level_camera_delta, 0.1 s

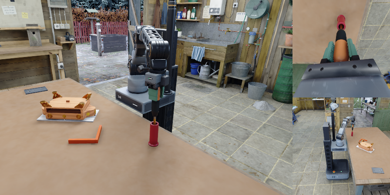R 50 306 755, 0 100 0, 60 0 80, 34. Base. Camera 549, 1 39 92, 100 -3 0

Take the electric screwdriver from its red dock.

R500455500500500500486 B500500500
